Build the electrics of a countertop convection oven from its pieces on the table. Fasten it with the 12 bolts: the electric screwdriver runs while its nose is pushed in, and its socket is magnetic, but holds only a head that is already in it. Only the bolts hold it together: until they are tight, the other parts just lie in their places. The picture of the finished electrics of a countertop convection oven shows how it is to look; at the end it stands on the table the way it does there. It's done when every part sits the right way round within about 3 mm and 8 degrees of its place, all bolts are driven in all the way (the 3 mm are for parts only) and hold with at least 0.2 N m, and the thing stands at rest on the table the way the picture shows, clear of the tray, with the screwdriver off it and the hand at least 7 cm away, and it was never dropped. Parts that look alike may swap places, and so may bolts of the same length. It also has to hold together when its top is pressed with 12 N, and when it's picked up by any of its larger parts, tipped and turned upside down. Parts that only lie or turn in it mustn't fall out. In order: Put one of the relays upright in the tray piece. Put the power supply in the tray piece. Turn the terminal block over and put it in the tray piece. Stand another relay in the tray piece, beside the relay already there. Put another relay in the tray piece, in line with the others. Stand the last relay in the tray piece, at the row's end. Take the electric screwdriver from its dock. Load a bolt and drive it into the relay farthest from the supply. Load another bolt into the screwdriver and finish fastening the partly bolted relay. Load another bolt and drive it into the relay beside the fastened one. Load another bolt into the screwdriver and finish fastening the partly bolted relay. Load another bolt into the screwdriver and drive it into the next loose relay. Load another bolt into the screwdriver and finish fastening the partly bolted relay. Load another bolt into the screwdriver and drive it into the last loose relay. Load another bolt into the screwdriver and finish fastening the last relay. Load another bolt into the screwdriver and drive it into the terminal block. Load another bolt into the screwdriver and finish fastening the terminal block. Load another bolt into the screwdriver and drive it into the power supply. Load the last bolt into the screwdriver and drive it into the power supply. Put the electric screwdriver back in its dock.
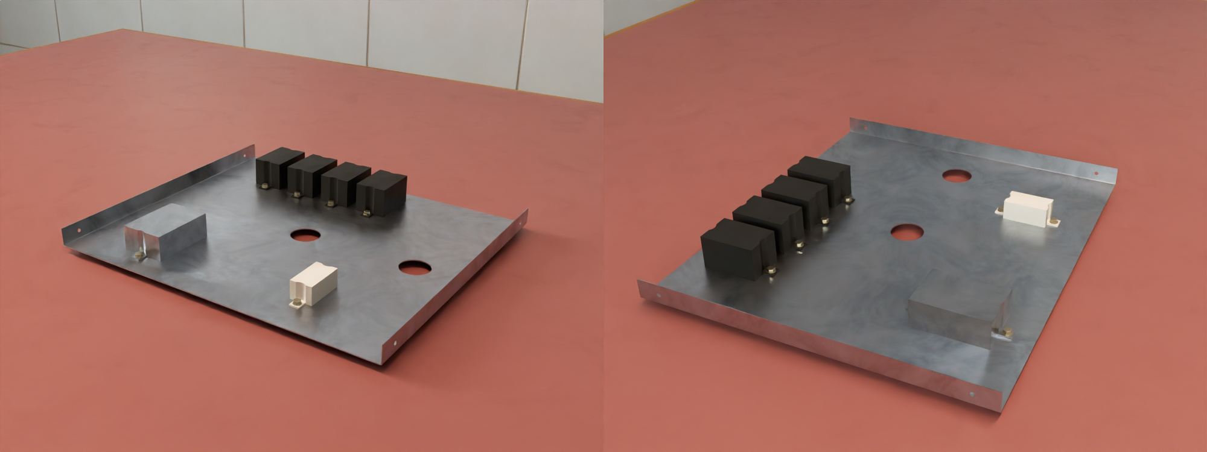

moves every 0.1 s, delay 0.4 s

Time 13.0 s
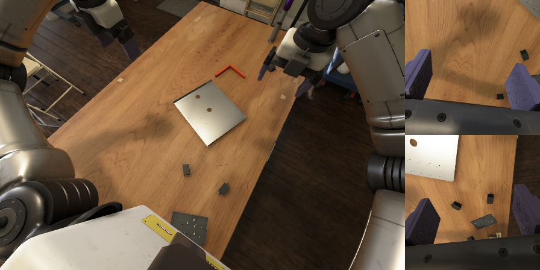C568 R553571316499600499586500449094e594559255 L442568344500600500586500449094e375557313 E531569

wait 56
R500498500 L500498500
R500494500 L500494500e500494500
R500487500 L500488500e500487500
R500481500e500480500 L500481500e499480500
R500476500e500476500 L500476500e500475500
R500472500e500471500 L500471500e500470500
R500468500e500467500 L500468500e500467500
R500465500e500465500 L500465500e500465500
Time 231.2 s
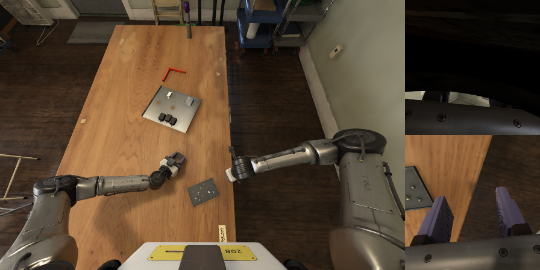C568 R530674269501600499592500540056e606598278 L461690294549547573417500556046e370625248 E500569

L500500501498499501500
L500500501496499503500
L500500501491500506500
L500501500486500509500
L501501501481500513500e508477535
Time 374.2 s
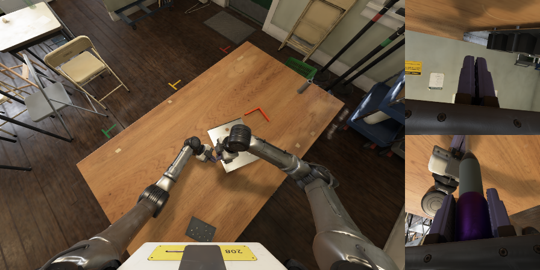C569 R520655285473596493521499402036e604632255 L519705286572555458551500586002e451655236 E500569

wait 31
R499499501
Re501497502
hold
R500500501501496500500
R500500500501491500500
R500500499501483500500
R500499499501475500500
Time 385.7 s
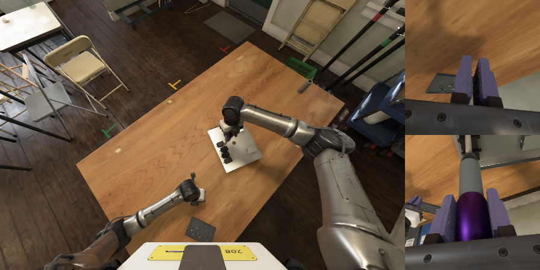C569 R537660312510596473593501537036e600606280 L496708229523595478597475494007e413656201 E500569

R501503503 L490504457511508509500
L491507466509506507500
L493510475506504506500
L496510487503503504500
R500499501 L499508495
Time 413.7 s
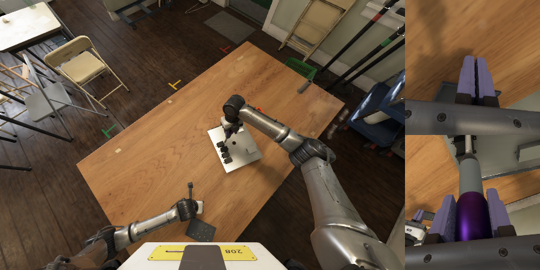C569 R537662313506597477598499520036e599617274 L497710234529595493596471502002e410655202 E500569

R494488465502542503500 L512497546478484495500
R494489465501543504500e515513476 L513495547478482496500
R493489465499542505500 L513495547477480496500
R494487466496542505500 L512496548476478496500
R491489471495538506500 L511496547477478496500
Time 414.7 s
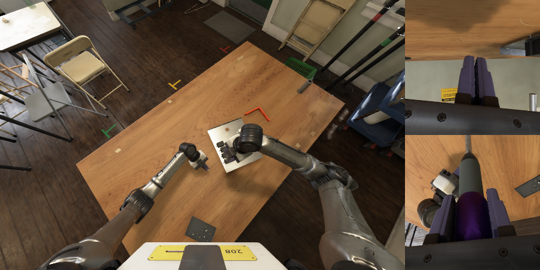C569 R531651280477597492540502409036e613628251 L508706280562565455567487573002e438655236 E500569

R489502510 L515501495499498500500
R492502508 L511499495
R496501505 L506499496
R499500503501500500500
hold
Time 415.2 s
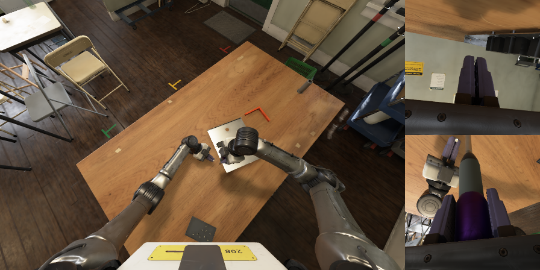C569 R523651282472596492521498402036e606632253 L517706287572555457551500586002e447654239 E500569

R500499500
hold
hold
hold
hold
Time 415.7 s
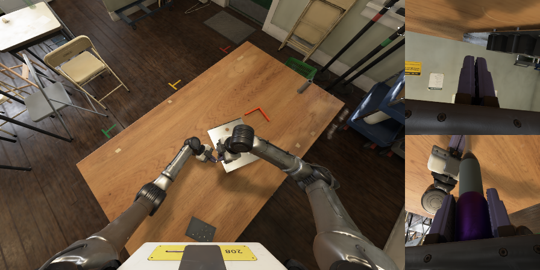C569 R521652284472596493521499402036e605632254 L519705286572555458550500586002e447654238 E500569

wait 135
R499500501
R498502503
R497504503
R497504503
R498503502 L500499500
R499502501
R500502501
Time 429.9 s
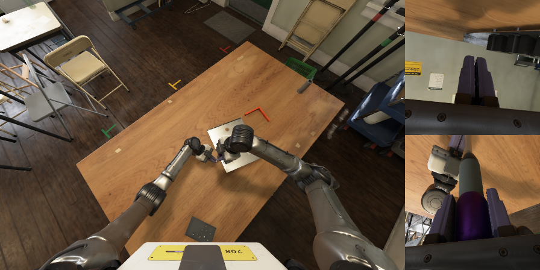C569 R521653284473596493521499402036e604633254 L519705286572555458550500586002e447654238 E500569

hold
R500501500
hold
R500501500
hold
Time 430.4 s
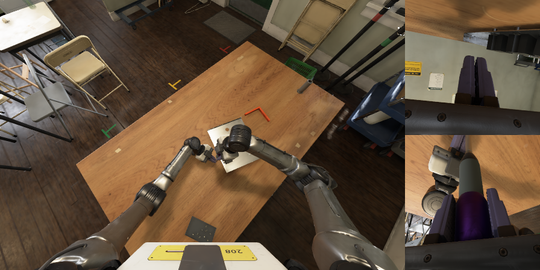C569 R520655285472596493521499402036e603633254 L519705286572555458550500586002e447655238 E500569

hold
R500500500
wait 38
R500500500
R500500499
hold
R500500499
hold
hold
hold
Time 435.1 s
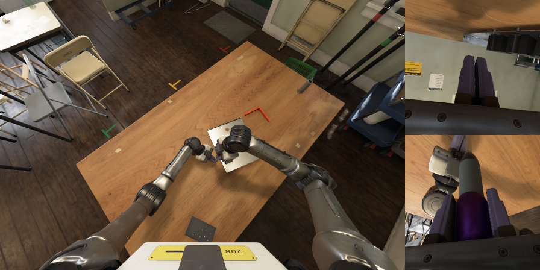C569 R520655285473596493521499402036e603633254 L519705286572555458550500586002e447655238 E500569

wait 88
R499500500500499500500
R499500500500495500500
R499500500500490500500
R500500500500481500500
R501500499500473500500
R501500499500467500500
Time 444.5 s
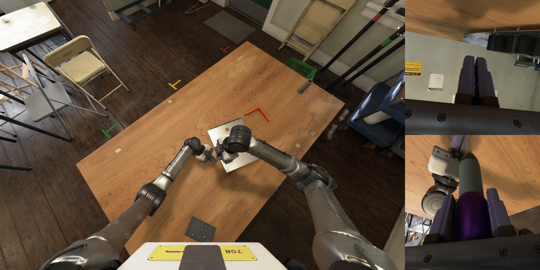C569 R520655285473596493522499403036e603633254 L519705286572555458550500586002e447655238 E500569

R501499499500464500500
R501499499500463500500e496486518
R502499499500462500500
R502500500500462500500e495485518
R501500499500462500500e496478522
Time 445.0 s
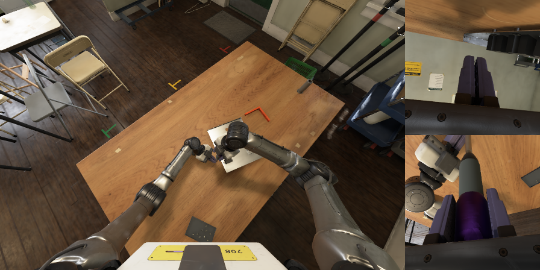C569 R520655284478596482562499421036e602629261 L519705286572555458550500586002e447655238 E500569

R501500500501463500500
R502499500501463500500e495477521
R502500500500464500500e494477521
R502500502500467500500
R502500502500475500500
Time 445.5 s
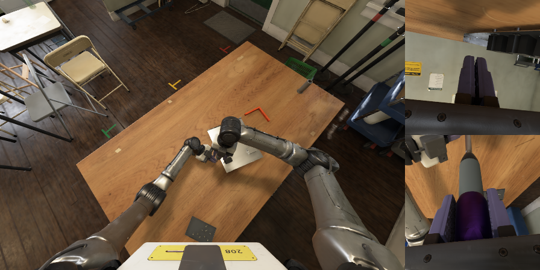C569 R521655284494596472598500478036e600620271 L519705286572555458550500586002e447654238 E500569

R501500500500483500500
R500501500500491500500e498493505
hold
L500500501
hold
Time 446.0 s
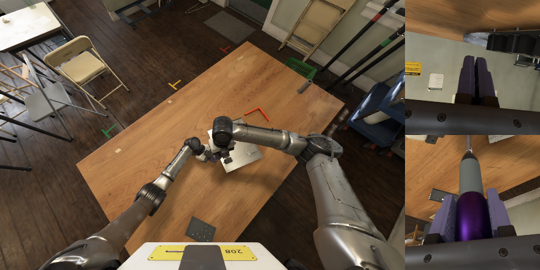C569 R522655284509596473595501533036e597613277 L519705286572555458550500586002e447654238 E500569

hold
hold
hold
hold
hold
hold
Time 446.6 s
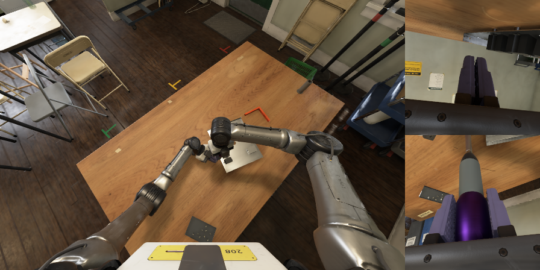C569 R522656284510596473593501537036e597611278 L519706286572555458550500586002e447654238 E500569

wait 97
L500500500500500500514
hold
hold
hold
hold
hold
hold
R501498499 L499500501
